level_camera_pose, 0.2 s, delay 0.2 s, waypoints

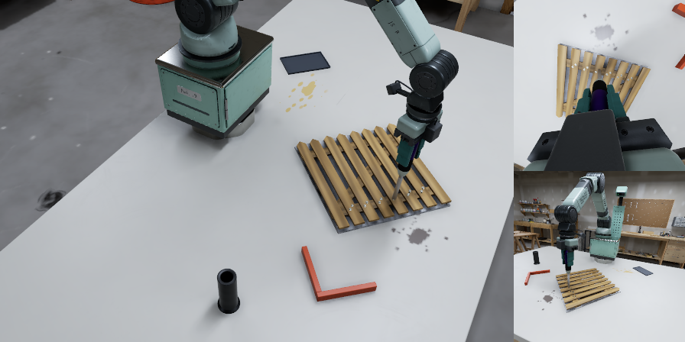R 344 783 801, 0 100 0, -75 1 -66, 29. Camera 958, 0 72 69, 100 0 0
R586696450500600500425501434029

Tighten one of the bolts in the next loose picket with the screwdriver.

R592693453501600500425500434000
